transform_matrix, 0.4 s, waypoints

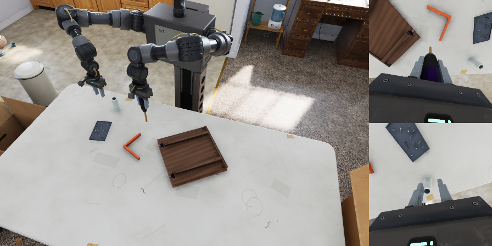R 449 -330 181, 0 0 -100, 0 -100 0, 35. L 487 17 285, 0 0 -100, -13 -99 0, 33. Base. Camera 1174 589 1166, -58 -28 -76, -45 89 1
right matrix: 1.000 -0.004 0.002 0.449 -0.004 -1.000 0.000 -0.330 0.002 0.000 -1.000 0.181; gripper: 0.035
left matrix: 0.992 -0.125 -0.003 0.487 -0.125 -0.992 0.005 0.017 -0.003 -0.004 -1.000 0.285; gripper: 0.033
base: 0.000 0.000 0.000

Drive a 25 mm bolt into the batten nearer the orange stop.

right matrix: 0.999 -0.039 0.002 0.452 -0.039 -0.999 0.000 -0.329 0.002 0.000 -1.000 0.178; gripper: 0.075
left matrix: 0.993 -0.116 -0.003 0.485 -0.116 -0.993 0.005 0.014 -0.003 -0.004 -1.000 0.288; gripper: 0.000
